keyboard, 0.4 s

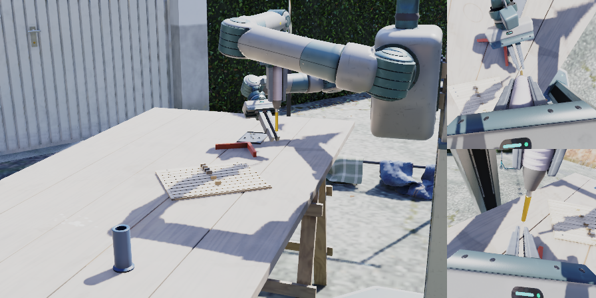R 171 548 1934, 28 56 -78, -94 0 -34, 10. L 176 403 1917, 0 100 0, 97 0 24, 35. Base. Camera 618, 0 29 96, 100 2 0

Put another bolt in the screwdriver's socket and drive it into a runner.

R> a4 r1 w13 j1 L> a3 r5 s3 x35
